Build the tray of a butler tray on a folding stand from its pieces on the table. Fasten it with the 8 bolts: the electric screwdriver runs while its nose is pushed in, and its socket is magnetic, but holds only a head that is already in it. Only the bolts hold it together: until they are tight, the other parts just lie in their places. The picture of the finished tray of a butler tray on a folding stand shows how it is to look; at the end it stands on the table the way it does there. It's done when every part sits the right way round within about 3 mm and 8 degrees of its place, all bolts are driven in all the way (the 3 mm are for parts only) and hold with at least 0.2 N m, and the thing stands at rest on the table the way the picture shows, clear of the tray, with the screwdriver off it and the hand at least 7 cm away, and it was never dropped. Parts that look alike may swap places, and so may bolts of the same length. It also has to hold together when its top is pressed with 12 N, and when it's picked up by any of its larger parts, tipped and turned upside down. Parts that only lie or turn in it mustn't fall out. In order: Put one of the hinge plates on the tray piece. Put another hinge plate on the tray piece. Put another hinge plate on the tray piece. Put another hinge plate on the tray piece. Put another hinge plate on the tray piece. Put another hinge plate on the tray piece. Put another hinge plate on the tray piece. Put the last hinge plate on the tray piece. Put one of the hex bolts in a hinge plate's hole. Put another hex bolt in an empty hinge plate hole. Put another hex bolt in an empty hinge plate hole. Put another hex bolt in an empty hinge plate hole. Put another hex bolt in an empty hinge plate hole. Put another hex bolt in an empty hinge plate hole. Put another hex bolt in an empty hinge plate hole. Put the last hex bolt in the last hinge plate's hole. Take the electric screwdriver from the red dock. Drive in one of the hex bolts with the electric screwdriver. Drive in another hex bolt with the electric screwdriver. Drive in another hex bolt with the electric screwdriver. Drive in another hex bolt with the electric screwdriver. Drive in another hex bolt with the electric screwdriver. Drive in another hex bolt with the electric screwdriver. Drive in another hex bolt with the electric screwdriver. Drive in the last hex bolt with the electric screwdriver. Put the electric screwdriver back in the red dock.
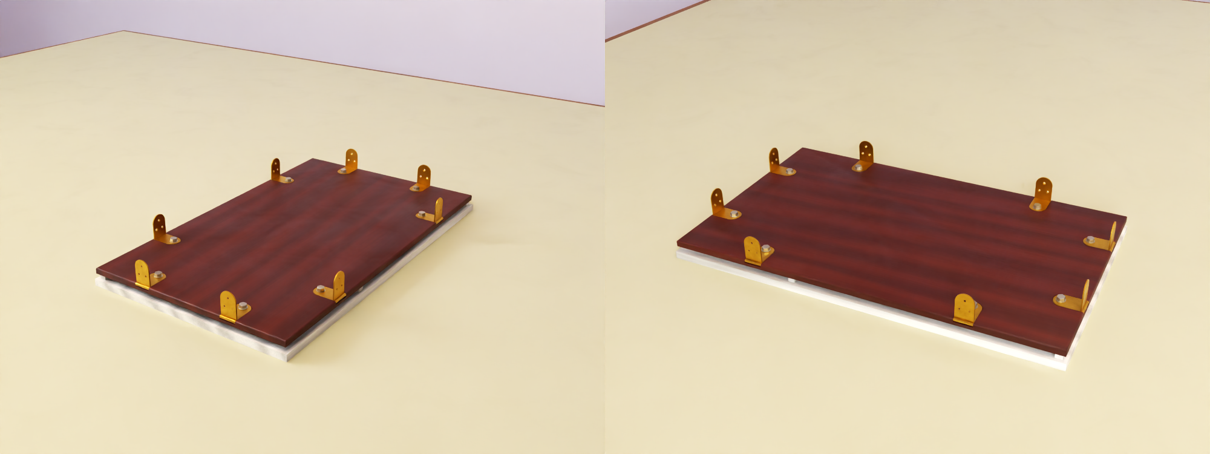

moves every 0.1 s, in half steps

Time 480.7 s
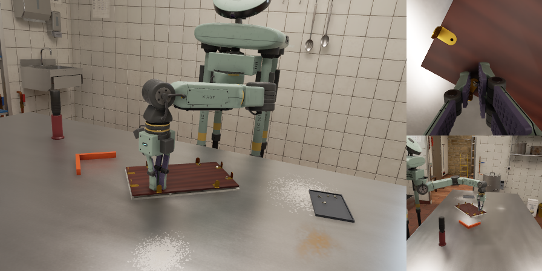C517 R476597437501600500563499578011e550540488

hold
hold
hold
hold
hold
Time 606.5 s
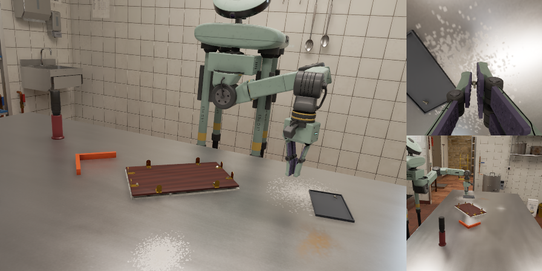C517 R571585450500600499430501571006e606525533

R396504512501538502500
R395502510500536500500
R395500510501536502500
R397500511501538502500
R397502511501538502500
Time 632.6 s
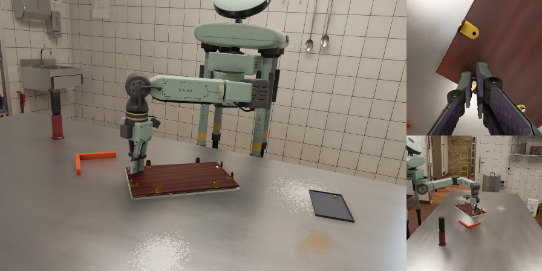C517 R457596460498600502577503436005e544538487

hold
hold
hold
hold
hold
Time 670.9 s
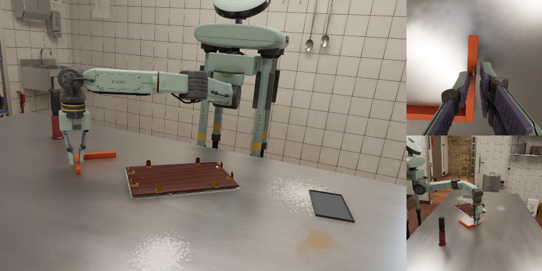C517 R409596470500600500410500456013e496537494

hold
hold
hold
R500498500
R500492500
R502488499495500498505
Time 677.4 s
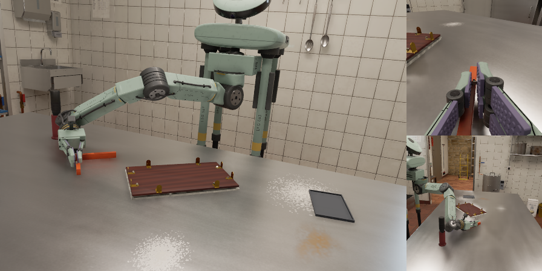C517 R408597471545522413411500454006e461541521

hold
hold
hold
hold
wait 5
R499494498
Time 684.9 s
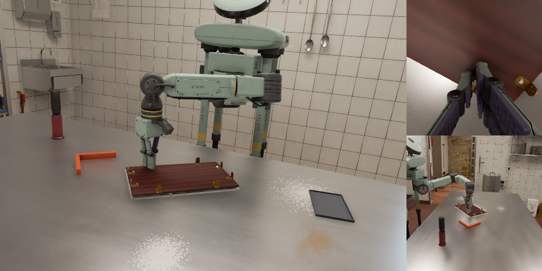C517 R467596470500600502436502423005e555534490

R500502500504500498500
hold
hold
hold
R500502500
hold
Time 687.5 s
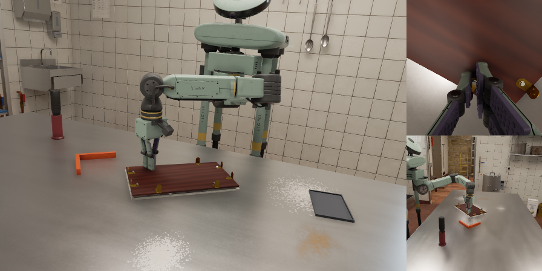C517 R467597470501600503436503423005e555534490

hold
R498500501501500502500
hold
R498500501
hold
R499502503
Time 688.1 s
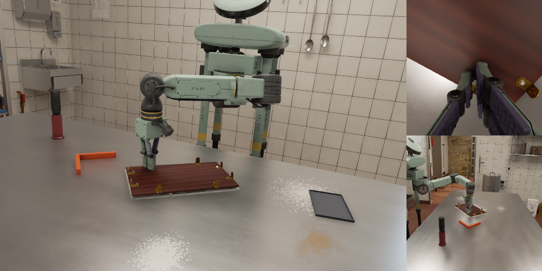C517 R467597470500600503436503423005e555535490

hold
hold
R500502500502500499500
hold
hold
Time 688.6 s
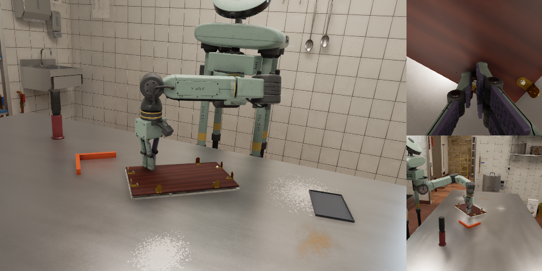C517 R467597470500600504436503423005e554535490

hold
hold
hold
hold
hold
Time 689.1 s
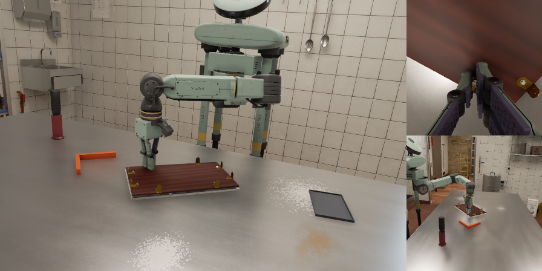C517 R467597470500600504436503423005e555535490

hold
hold
hold
hold
hold
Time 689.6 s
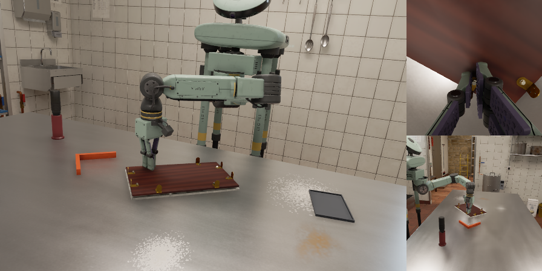C517 R467597470500600504436503423005e555535490

R500500500
R499500498
R500500496499500498500
hold
R499500498499500498500
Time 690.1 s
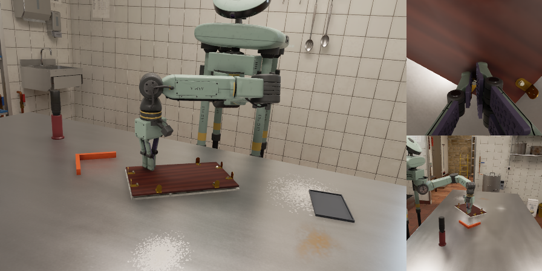C517 R467597470501600504436504423005e554534490

hold
hold
R500502500
hold
hold
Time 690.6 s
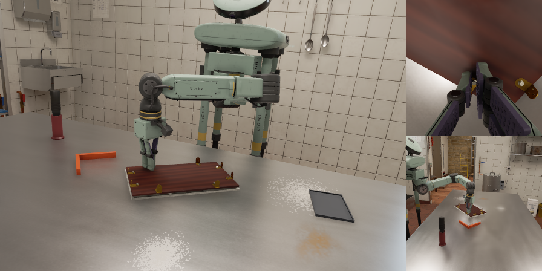C517 R467597470501600504436504423005e554534490

hold
hold
hold
hold
hold
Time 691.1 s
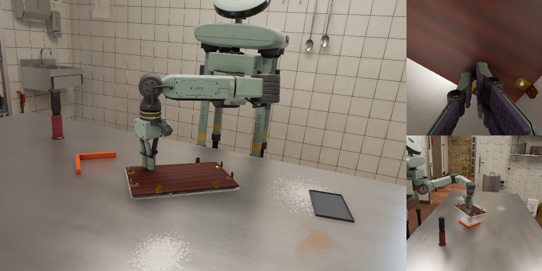C517 R467597470501600504436504423005e554534490

hold
hold
hold
hold
hold
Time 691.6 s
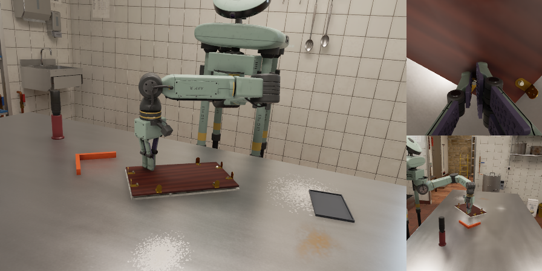C517 R467597470501600504436504423005e554534490

hold
hold
hold
hold
hold
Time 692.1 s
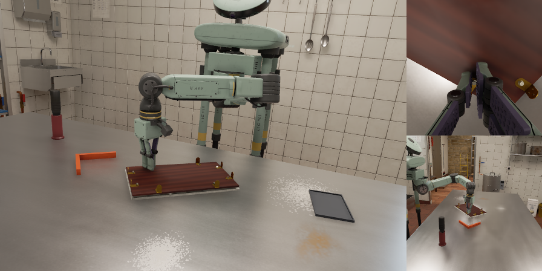C517 R467597470501600504436504423005e554534490

R500500500505502498500
R500500500507504497500
R498502501
hold
R500502500
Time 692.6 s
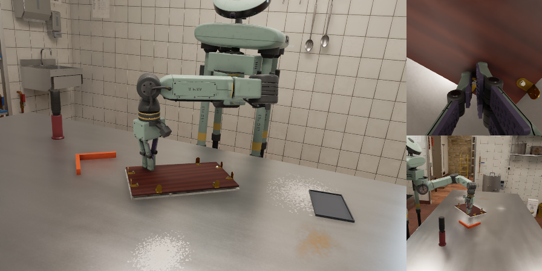C517 R467597470503600507435507424005e552535489

hold
hold
hold
hold
hold
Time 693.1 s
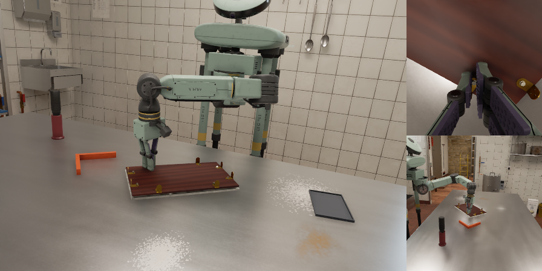C517 R467597470503600507435507424005e552535489

hold
hold
hold
hold
hold
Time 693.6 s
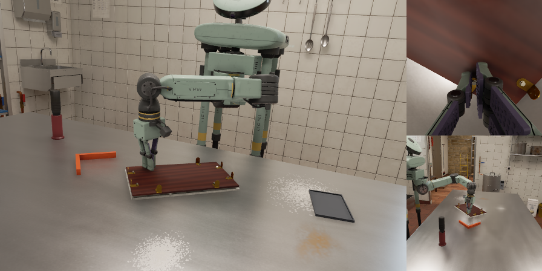C517 R467597470503600507435507424005e552535489

hold
hold
hold
hold
hold
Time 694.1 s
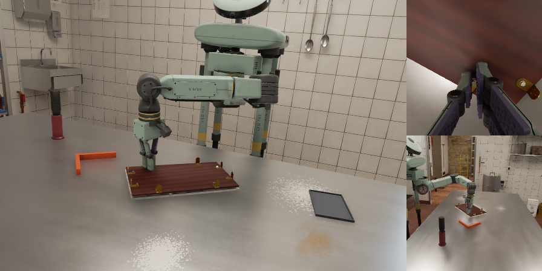C517 R467597470503600507435507424005e552535489

hold
R500500500
R500500500500500500514
R500500500500500500505
hold
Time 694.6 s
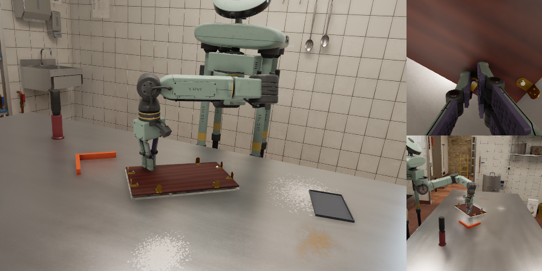C517 R467597470503600507435507424012e552535489

hold
hold
hold
hold
hold
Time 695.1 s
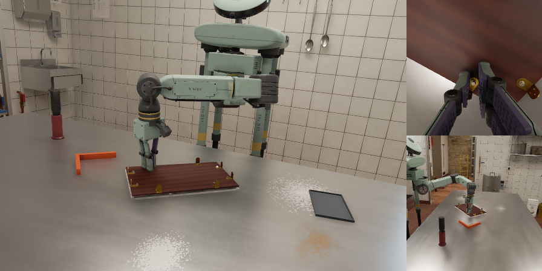C517 R467597470503600507435507424011e552535489

hold
hold
hold
hold
hold
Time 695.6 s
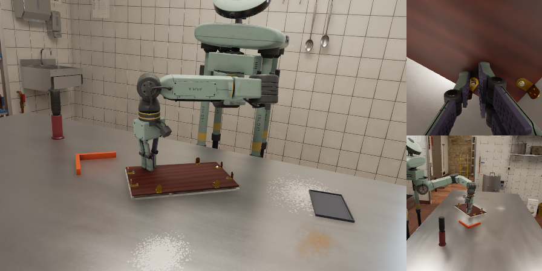C517 R467597470503600507435507424011e552535489

hold
hold
hold
hold
hold
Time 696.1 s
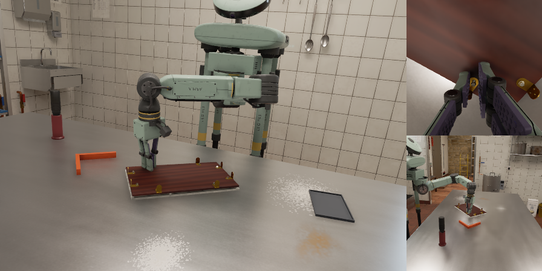C517 R467597470503600507435507424011e552535489

hold
hold
hold
hold
hold
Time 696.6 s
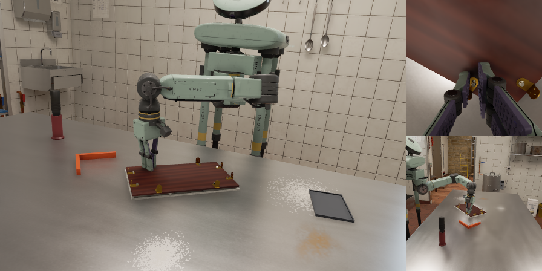C517 R467597470503600507435507424011e552535489

hold
hold
hold
hold
hold
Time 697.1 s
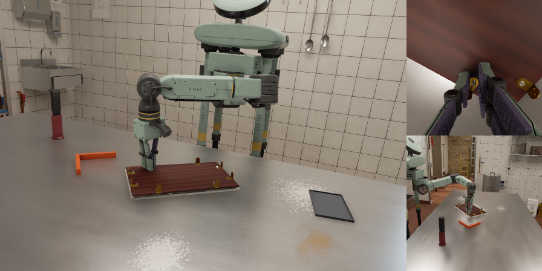C517 R467597470503600507435507424011e552535489

hold
hold
hold
hold
hold
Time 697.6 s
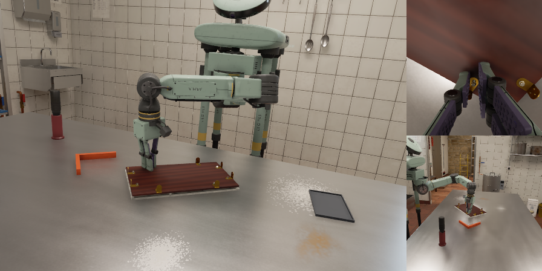C517 R467597470503600507435507424011e552535489

hold
hold
hold
hold
hold
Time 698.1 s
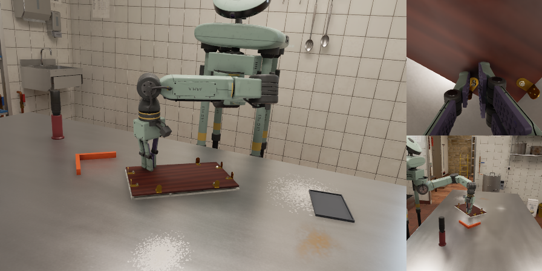C517 R467597470503600507435507424011e552535489

hold
hold
hold
hold
hold
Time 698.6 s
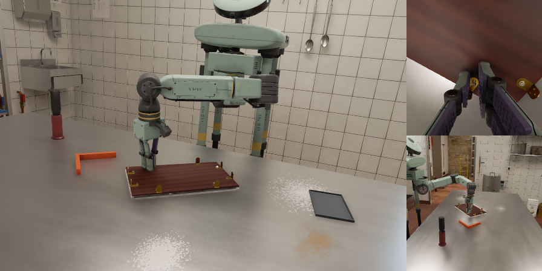C517 R467597470503600507435507424011e552535489

hold
hold
hold
hold
hold
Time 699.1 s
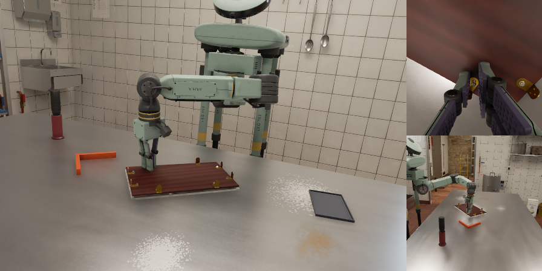C517 R467597470503600507435507424011e552535489

hold
hold
hold
hold
hold
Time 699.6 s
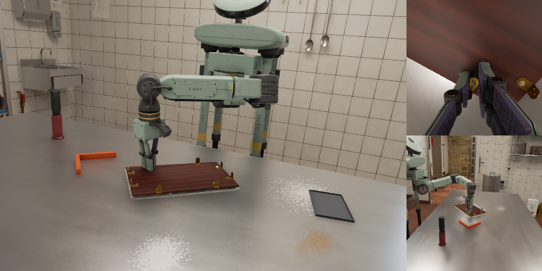C517 R467597470503600507435507424011e552535489

hold
hold
hold
hold
hold
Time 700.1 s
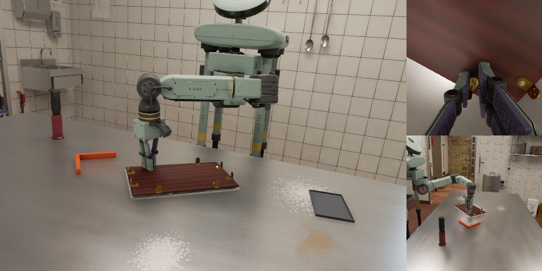C517 R467597470503600507435507424011e552535489

hold
hold
hold
hold
hold
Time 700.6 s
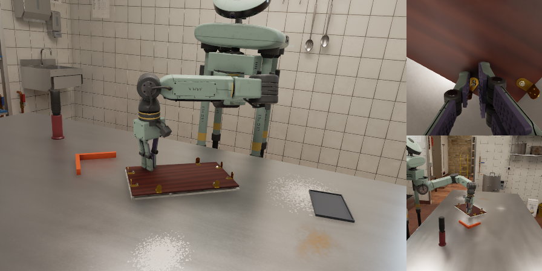C517 R467597470503600507435507424011e552535489

hold
R500500500
R499500498
hold
R499500498
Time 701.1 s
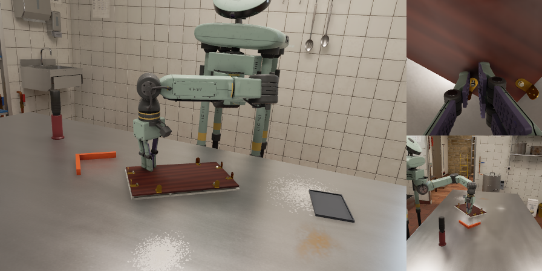C517 R467597470503600507435507424011e552535489

R499500498
R499500498
hold
hold
hold
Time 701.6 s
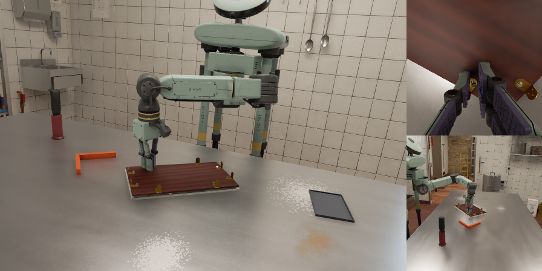C517 R467597469503600507435507424011e552535489

hold
hold
hold
hold
hold
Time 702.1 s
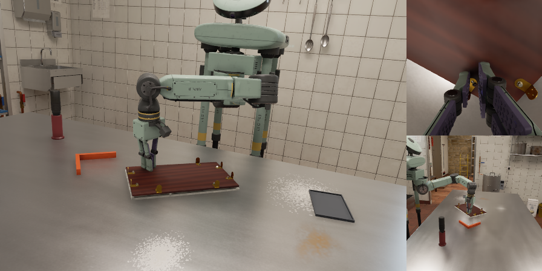C517 R467597469503600507435507424011e552535489

hold
hold
hold
hold
hold
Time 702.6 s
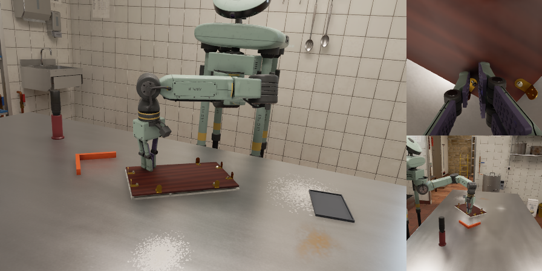C517 R467597469503600507435507424011e552535489

hold
hold
hold
hold
hold
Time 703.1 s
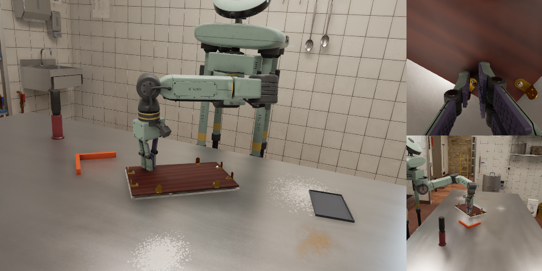C517 R467597469503600507435507424011e552535489

hold
hold
hold
hold
hold
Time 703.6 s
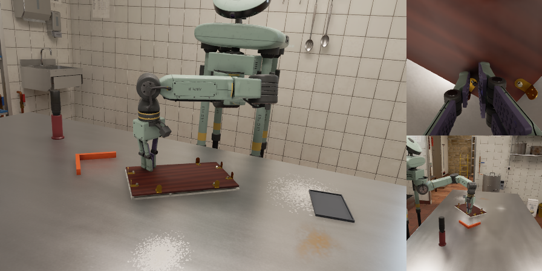C517 R467597469503600507435507424011e552535489

hold
hold
hold
hold
hold
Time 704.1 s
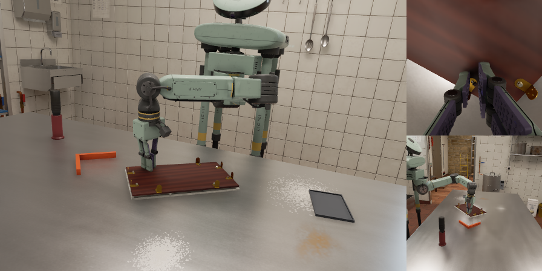C517 R467597469503600507435507424011e552535489

hold
hold
hold
hold
hold
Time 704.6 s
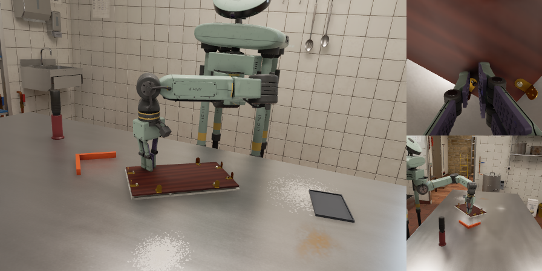C517 R467597469503600507435507424011e552535489

hold
hold
hold
hold
hold
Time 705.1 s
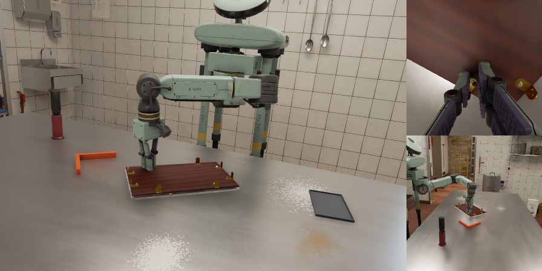C517 R467597469503600507435507424011e552535489

hold
hold
hold
hold
hold
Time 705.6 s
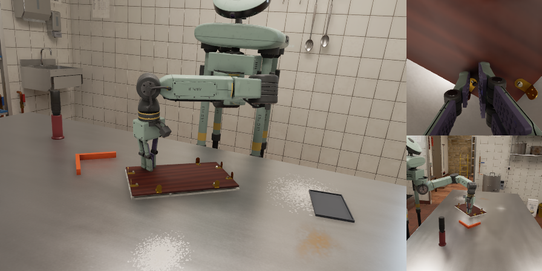C517 R467597469503600507435507424011e552535489

hold
hold
hold
hold
hold
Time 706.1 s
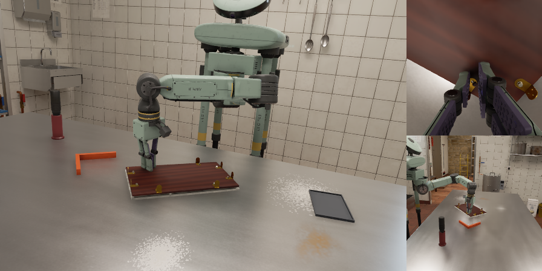C517 R467597469503600507435507424011e552535489

hold
hold
hold
hold
R500498500
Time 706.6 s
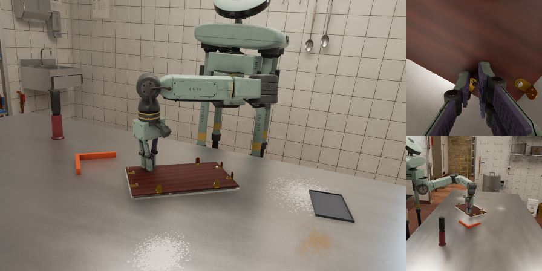C517 R467597469503600507435507424011e552535489

R499490498
R499476498
R498458501
R501444502
R501446502
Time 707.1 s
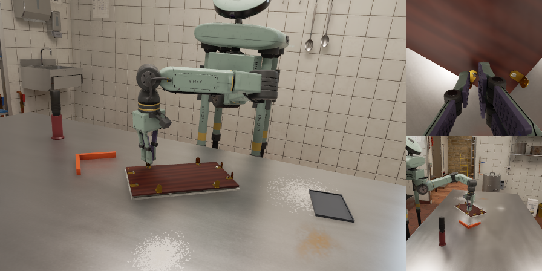C517 R466589469503600507435507424011e552531490

R503456501
R501476502
R500492500
hold
hold
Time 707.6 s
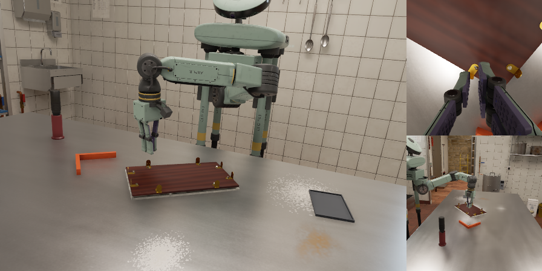C517 R467583470503600507435507424011e551528491

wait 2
B500496500
B500489500
B500481500
B500474500
B500468500
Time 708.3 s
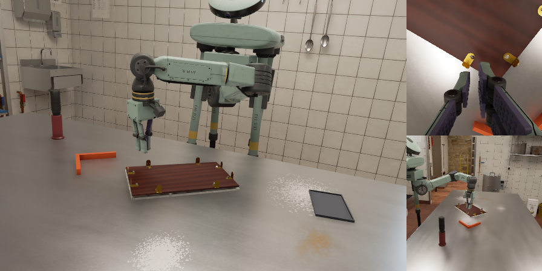C517 R460583472503600507435507424011e545528493

B499464500
B499461500
B500460501
B500461501
B500463500
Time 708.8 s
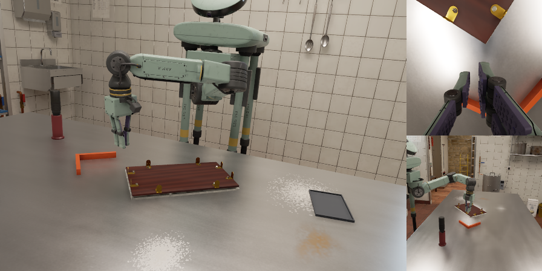C517 R441583479503600507435507424011e526528500

B500467500
B500472500
R502500499 B500479500
B500486500
B500494500
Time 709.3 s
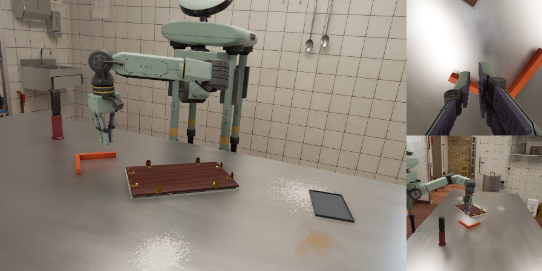C517 R429583484503600507435507424011e513528505

hold
hold
hold
hold
hold
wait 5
